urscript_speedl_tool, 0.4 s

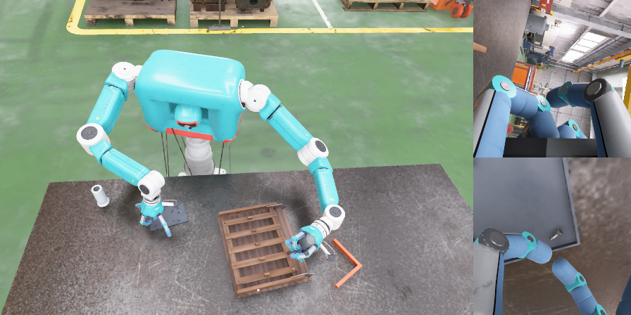R -277 1078 590, -12 98 -13, -64 -18 -75, 6, tips 0 -10 111, 96 0 108, 0 10 111, -94 0 111. L 211 927 396, -76 2 -65, 56 -50 -66, 0, tips 0 3 115, 6 0 78, 0 -11 77, -8 0 77. Base. Camera 1105, 3 76 65, 100 -4 0

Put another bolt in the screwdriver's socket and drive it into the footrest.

speedl(in_tool([0.000, 0.000, -0.001, 0.00, 0.00, 0.00]), a=5) # right
rq_move(241) # right
set_thumb([0.000, 0.000, 0.000]) # right
set_index([0.000, 0.000, 0.000]) # right
set_middle([0.000, 0.000, 0.000]) # right
set_ring([0.000, 0.000, 0.000]) # right
speedl(in_tool([-0.012, 0.044, -0.002, 0.00, 0.00, -0.21]), a=5) # left
rq_move(250) # left
set_thumb([0.000, 0.000, 0.000]) # left
set_index([-0.003, 0.000, 0.003]) # left
set_middle([0.000, -0.002, 0.003]) # left
set_ring([0.000, 0.000, 0.000]) # left
set_base([0.000, 0.000, 0.000])
